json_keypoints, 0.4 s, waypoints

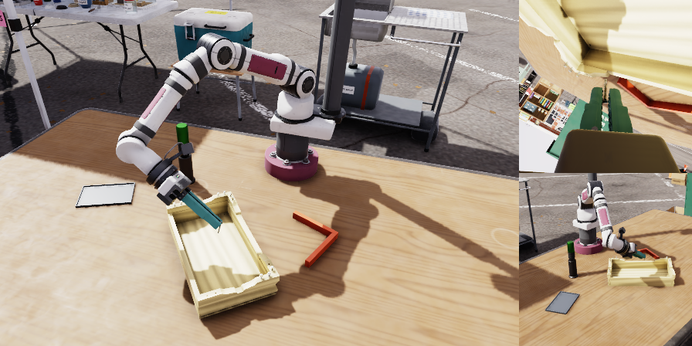R 446 -72 114, 9 81 -58, -90 -17 -39, 6. Camera 1044 201 688, -79 -23 -56, -29 96 2
{"arm": {"points": [434.5, -169.4, 183.9, 457.6, -69.9, 119.6, 434.0, -74.4, 109.4]}}

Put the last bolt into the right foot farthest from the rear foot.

{"arm": {"points": [469.7, -90.8, 153.6, 483.5, 18.5, 104.5, 460.1, 17.9, 102.2]}}
